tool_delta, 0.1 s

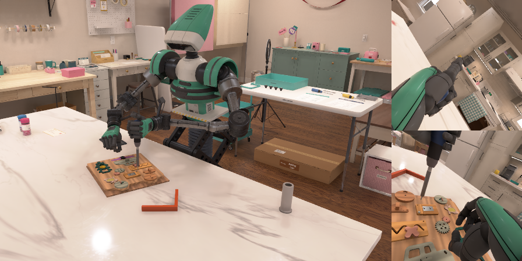R -344 632 1449, 21 90 -38, -13 -36 -93, 3, tips 18 34 106, 18 60 108, 7 44 74, -10 40 66, -22 39 60. L -296 454 1344, -97 -9 -21, -21 3 98, 0, tips 66 -95 79, 22 -37 74, 5 -36 74, -11 -30 67, -28 -39 71. Base. Camera 713, 1 34 94, 100 -2 0

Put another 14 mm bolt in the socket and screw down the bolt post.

R518542515503488481501t500500500m500500500r500500500l500500500 L486496499502497501500t499500500i500498495m500498493r500498494l500500497
